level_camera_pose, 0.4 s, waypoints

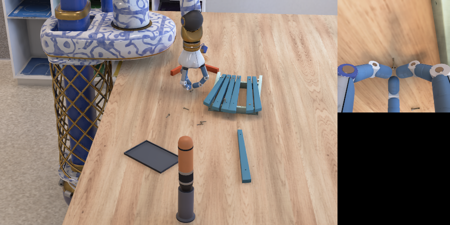R 78 885 1795, 0 100 0, 46 0 -89, 8, tips 0 -12 132, 11 6 132, -10 6 133. Base. Camera 903, 0 48 88, 100 0 0
R520721699500600500546500411008t500500500i500500500m500500500 B500500500

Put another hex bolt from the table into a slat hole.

R519726699500600500548500412008i501500500
